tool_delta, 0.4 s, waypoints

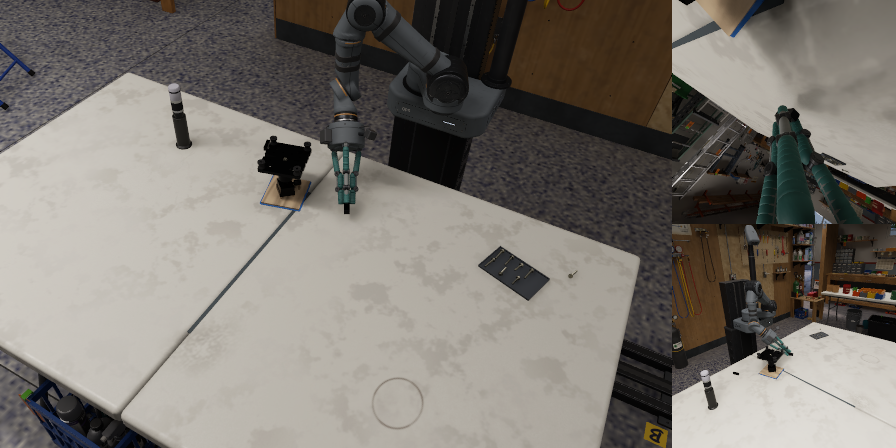R 70 1048 1140, 4 64 -77, 7 76 64, 19. Base. Camera 1098, 3 71 71, 100 -4 0

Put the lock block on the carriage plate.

R465459525493456514481 B500500500
